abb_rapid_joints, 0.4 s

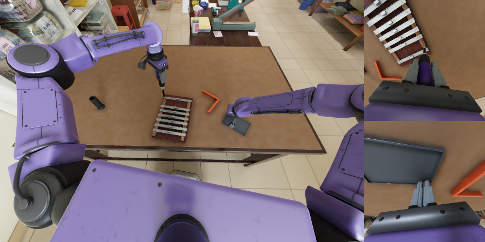R joints 116 25 26 102 -104 -36 106, 566 -210 25, 44 -4 -90, 9 100 0, 6. L joints 110 37 65 79 -43 -96 31, 592 216 199, 2 -1 -100, 58 81 0, 31. Torso joints 723. Base. Camera 115 12 660, 47 9 -88, 19 -98 0
T_ROB_R: MoveAbsJ [115.8,24.5,26.4,102.4,-104.4,-36.2,106.1], vmax, fine, tool0;
T_ROB_R: g_MoveTo 5.7;
T_ROB_L: MoveAbsJ [110.1,36.7,65.0,79.1,-42.9,-95.6,30.6], vmax, fine, tool0;
T_ROB_L: g_MoveTo 30.9;
Set_torso [722.6];
Set_base [0.0,0.0,0.0];

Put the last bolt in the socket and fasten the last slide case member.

T_ROB_R: MoveAbsJ [118.0,27.2,25.6,108.7,-109.6,-38.5,112.0], vmax, fine, tool0;
T_ROB_R: g_MoveTo 0.0;
T_ROB_L: MoveAbsJ [110.2,36.7,65.0,79.1,-42.8,-95.7,30.6], vmax, fine, tool0;
T_ROB_L: g_MoveTo 20.9;
